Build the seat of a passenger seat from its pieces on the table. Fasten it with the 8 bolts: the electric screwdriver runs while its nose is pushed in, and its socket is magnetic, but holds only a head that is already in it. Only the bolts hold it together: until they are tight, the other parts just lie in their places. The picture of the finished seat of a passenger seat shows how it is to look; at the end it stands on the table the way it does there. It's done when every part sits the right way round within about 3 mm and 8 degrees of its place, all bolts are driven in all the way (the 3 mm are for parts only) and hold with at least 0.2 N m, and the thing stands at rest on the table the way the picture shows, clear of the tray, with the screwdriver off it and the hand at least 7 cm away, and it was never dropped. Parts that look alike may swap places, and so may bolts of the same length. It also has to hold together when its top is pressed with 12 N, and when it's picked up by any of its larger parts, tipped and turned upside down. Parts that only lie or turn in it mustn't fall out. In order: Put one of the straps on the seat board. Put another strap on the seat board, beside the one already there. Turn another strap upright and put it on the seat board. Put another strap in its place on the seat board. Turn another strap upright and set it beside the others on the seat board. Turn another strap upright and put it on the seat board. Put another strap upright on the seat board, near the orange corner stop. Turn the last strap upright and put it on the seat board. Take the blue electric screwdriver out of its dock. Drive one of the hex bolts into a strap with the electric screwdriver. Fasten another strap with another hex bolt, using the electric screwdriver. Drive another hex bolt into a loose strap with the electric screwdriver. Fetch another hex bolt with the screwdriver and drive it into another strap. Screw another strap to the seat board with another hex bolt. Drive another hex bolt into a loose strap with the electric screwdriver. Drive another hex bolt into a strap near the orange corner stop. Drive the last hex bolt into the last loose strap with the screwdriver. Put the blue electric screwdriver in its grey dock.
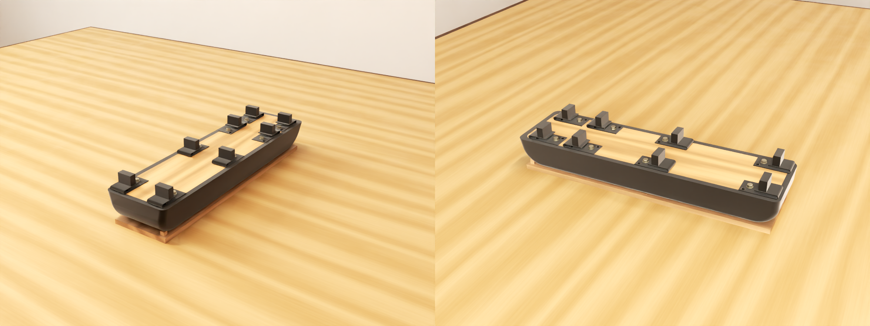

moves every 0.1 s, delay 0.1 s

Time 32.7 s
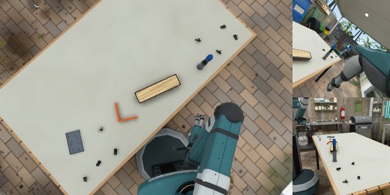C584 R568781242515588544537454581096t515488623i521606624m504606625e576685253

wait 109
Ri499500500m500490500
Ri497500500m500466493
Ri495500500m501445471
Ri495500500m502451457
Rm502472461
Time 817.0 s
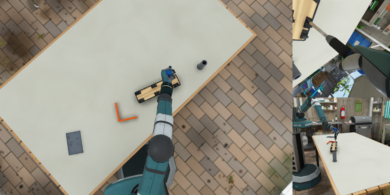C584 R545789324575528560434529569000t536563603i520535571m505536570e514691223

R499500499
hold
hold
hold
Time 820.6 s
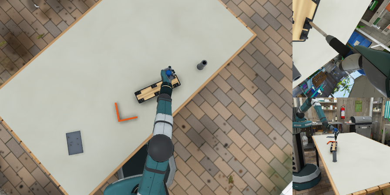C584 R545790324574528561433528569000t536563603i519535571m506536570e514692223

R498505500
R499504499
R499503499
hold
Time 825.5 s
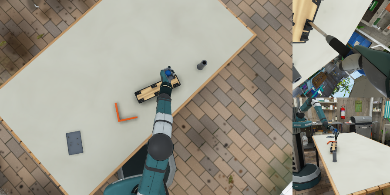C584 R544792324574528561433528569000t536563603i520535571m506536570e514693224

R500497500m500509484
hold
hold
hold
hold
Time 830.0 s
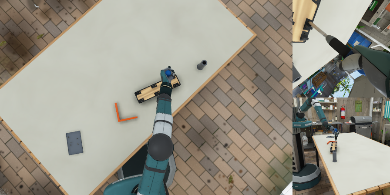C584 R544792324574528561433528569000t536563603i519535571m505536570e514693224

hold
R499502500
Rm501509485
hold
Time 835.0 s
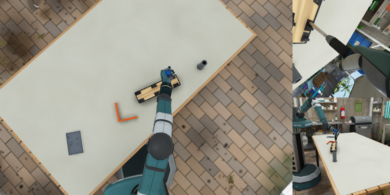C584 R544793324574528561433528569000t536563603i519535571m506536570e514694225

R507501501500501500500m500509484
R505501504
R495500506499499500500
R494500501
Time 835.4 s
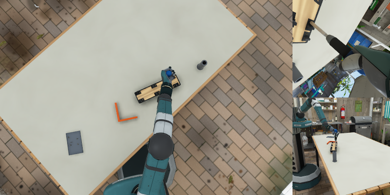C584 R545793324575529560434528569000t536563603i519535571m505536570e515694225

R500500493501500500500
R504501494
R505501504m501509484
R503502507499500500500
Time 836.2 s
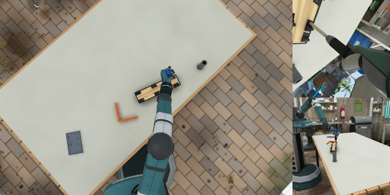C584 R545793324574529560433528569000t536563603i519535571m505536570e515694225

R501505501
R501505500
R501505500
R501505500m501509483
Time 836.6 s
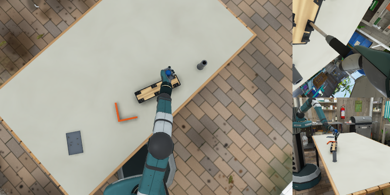C584 R545794324574529560433528569000t536563603i519535571m505536570e515695225

R501506500
R501506499
R501507499
Rm502509484
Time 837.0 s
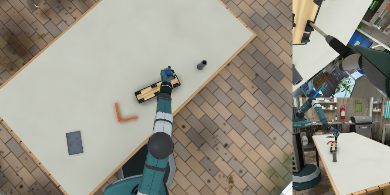C584 R545795325574530560433528569000t536563603i519535571m505536569e515695225

hold
hold
hold
hold
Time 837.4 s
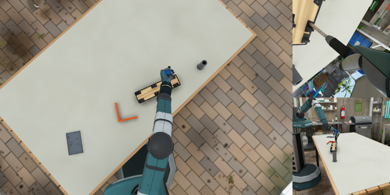C584 R544795325574530560433528569000t536563603i519535571m506536570e515695225

hold
hold
hold
Ri503510487m501509484
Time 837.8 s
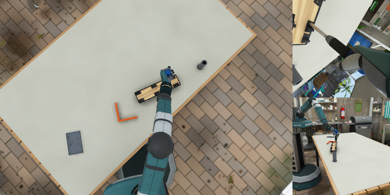C584 R544795325574530560433529569000t536563603i519535571m506536570e515696225

hold
hold
hold
R502506499
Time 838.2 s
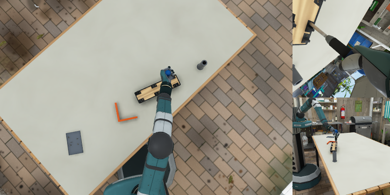C584 R544795325574529560433529569000t536562603i520535571m506536569e515696226

Ri502510487
hold
hold
hold
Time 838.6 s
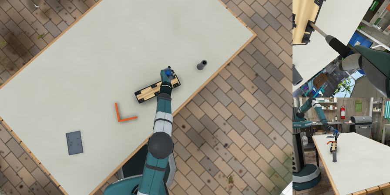C584 R545795325574529560433529569000t536562603i520535571m506536570e515696226

hold
hold
hold
hold
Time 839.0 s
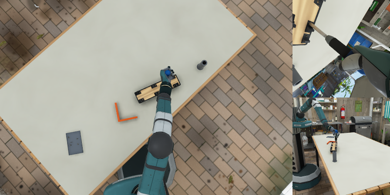C584 R544795325574529560433529568000t536562603i520535571m506536570e514696226

hold
Ri501510487
hold
hold
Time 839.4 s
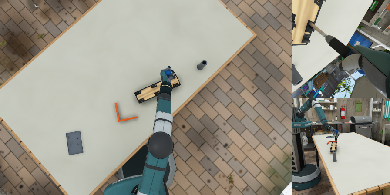C584 R545795325574530560433529569000t536562603i520535571m506536570e515696226

hold
hold
hold
hold
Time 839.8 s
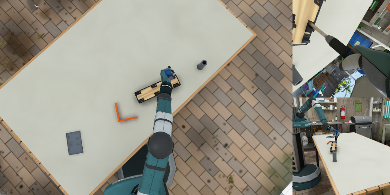C584 R545795325574530560433528569000t536562603i519535571m505536570e515696226

Ri502510487
hold
hold
R501504499
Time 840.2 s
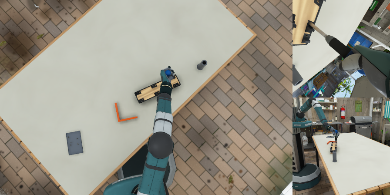C584 R545795325574530560433528569000t536562603i519535571m505536570e515696226

R501503498
R501500497502500500500
R501498496
R498498496502499498500
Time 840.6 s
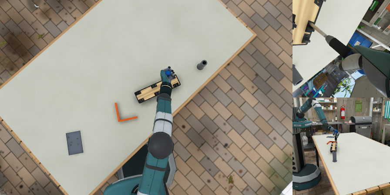C584 R545795324574529560433528569000t536562603i519535571m506536570e515695225

R494498495503498496500
R488498494504496493500
R484498494504494491500
R482498494504493489500
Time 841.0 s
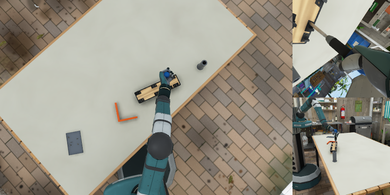C584 R542793322574523564433529568000t536562603i520535571m506536570e514694225

R481498494504493489500
R481499494504494489500
R481500494503494489500m500509484
R481501494503494489500
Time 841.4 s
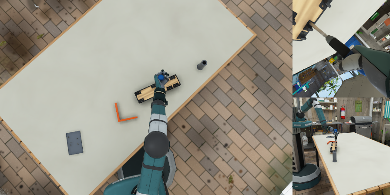C584 R534792320570507571432536564000t536562603i520535571m506536570e510695226

R484501495503495490500
R488498496502496492500
R494494499
R501488501500500501500m501509484
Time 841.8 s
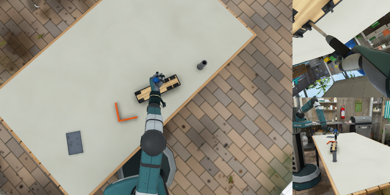C584 R527791318564493576433544560000t536562603i520535571m505536570e508697227

R506485502499502504500
R506487502498502504500
R504491501
R502495500
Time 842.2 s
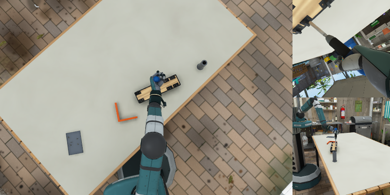C584 R529786319565496575433542561000t536562603i520535571m505536570e508693225

R501498500500500501500
hold
hold
hold
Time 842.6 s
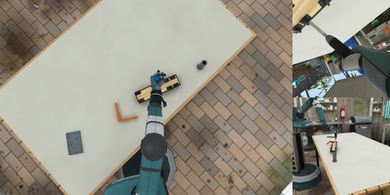C584 R529786319566496575433542561000t536562603i520535571m505536570e508692224

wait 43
R500499500
hold
hold
hold
hold
hold
Rm500509483
hold
hold
hold
Rm501509483
hold
hold
Ri501510486
hold
hold
hold
hold
hold
hold
Ri502510486
hold
hold
hold
hold
hold
hold
hold
R496498498
R490497494499498501500
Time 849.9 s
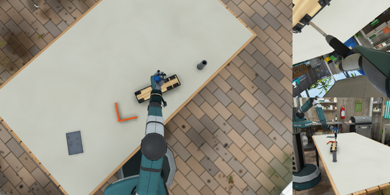C584 R529785319566496575433542561000t536562603i520535571m505536570e508692224

R480495488499497502500
R469493482499495502500
R461491478499494503500
R456490476498493503500
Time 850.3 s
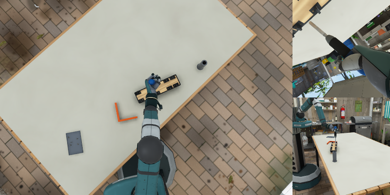C584 R519783313562499579429541557000t536562603i520535571m505536570e505688222

R453490475498492503500
R453489473498492503500
R453490473498491503500i502510487
R452491472498491503500
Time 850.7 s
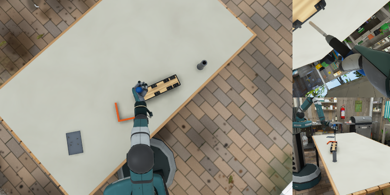C584 R499779302552503585421539547000t536562603i520535571m505536570e496680216

R452494473498490503500
R453497473498490503500
R453499473498490503500
R453501474498490503500
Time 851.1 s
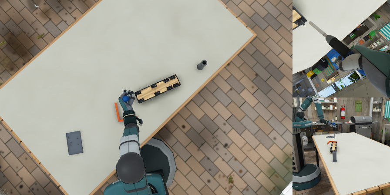C584 R479777291540507591414536535000t536562603i520535571m505536570e488675209

R452503474497489502500
R451504474497489502500i501510487
R451504473497489503500
R450505473497488503500m501509484
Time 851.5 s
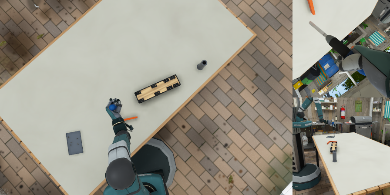C584 R459779280525511596408534520000t536562603i520535571m505536570e480674205

R450505473497488502500
R450507473497488502500
R450507472497488502500
R451506472497488502500
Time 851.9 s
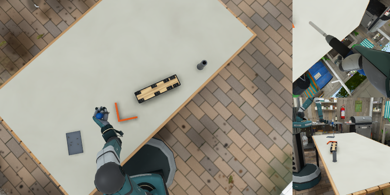C584 R438782269509515598405532504000t536562603i519535571m506536570e471674201

R452508473496489502500
R453510475496489501500
R454513476496490501500
R456515476497490501500
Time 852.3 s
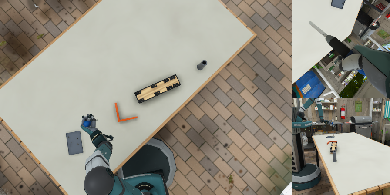C584 R419785259493519598405530488000t536562603i519535571m506536570e462676198

R456517475497490501500
R456517475496490501500
R457517475496491501500
R457516474496491501500
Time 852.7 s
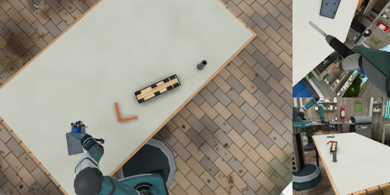C584 R400793249481522595407528475000t536563603i519535571m506536570e452682196

R459515475497492500500
R462513478497492500500
R469509482497494500500
R478506486498496500500m500509484
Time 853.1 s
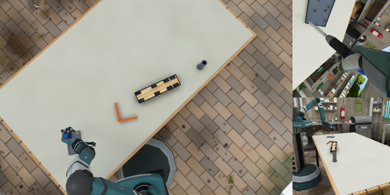C584 R384799241470525592411526464000t536563603i519535571m506536570e443688192

R488503491
R495501495499499500500
hold
hold
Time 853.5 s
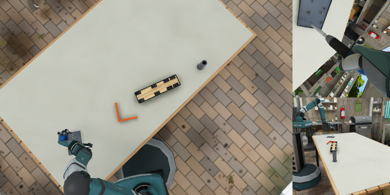C584 R380801238468526591412526461000t536563603i519535571m505536570e440690191

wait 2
Ri502510487
R500499499499500499500
hold
R500499499499500500500
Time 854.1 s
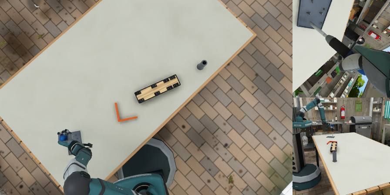C584 R379801238468527591412526461000t536562603i520535571m505536570e440690190

hold
hold
hold
hold
Rm501509484
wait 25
R501499499
R501501496
R502502493499499500500
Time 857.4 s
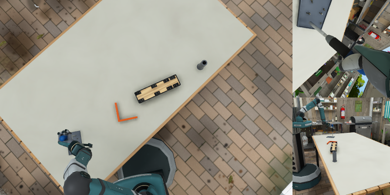C584 R380800238468527591412526461000t536562603i520535571m506536570e440690190

R502505491
R501507492499499500500
R500506495
R499504497
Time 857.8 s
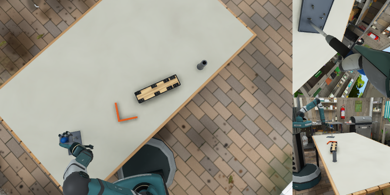C584 R380803235466527590412525460000t536562603i520535571m506536570e439691190

R499502496499499500500
R499500494
R500499494499499499500m500509483
R500499495
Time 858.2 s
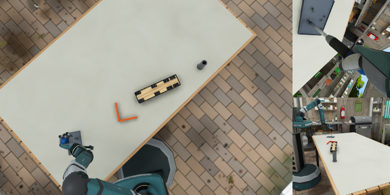C584 R380804233466528590413525459000t536562603i520535571m506536570e438692190

R500498496500499500500
R499496496i501510487
R499493494499499500500
R499491490499498500500
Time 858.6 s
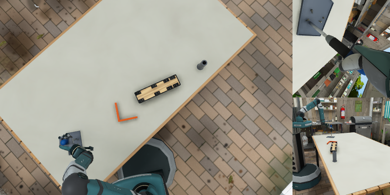C584 R380803231464527589413526458000t536563603i519535571m505536570e438691189

R499493488499498500500
R498495489499498500500
R498498493m501509484
hold
